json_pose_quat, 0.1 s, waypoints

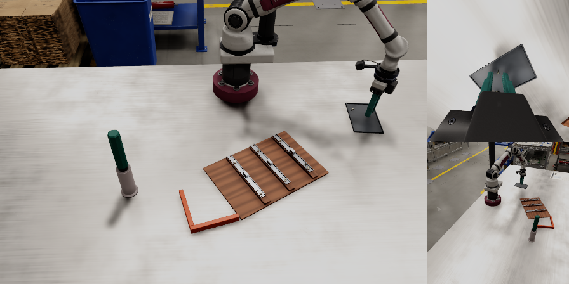R 177 444 789, 0 0 -100, 74 -67 0, 21. Camera 1082 -115 1591, -70 2 -72, 3 100 0
{"arm": {"position": [0.177, 0.444, 0.789], "rotation": [0.002, 0.914, 0.407, -0.001], "gripper": 0.021}}

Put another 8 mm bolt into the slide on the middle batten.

{"arm": {"position": [0.178, 0.444, 0.783]}}
